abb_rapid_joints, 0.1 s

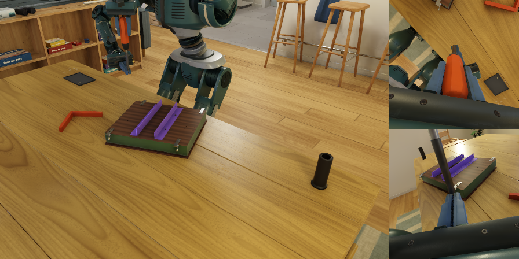R joints 25 65 -69 128 -32 6 -105, 327 -62 132, 33 91 -23, 94 -34 0, 1. L joints 133 4 -110 104 -50 68 -59, 330 -51 302, 0 0 -100, 61 -79 0, 31. Torso joints 388. Base. Camera 1159 1033 661, -65 -55 -52, -65 76 0
T_ROB_R: MoveAbsJ [24.7,65.0,-69.5,127.7,-31.7,5.9,-105.0], vmax, fine, tool0;
T_ROB_R: g_MoveTo 1.3;
T_ROB_L: MoveAbsJ [132.7,3.7,-110.4,103.5,-49.5,68.3,-58.7], vmax, fine, tool0;
T_ROB_L: g_MoveTo 30.6;
Set_torso [387.9];
Set_base [0.0,0.0,0.0];

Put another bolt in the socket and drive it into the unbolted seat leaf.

T_ROB_R: g_MoveTo 0.0;
T_ROB_L: MoveAbsJ [133.4,3.5,-110.9,103.5,-48.8,68.0,-55.1], vmax, fine, tool0;
T_ROB_L: g_MoveTo 1.0;
Set_base [0.0,0.1,0.0];
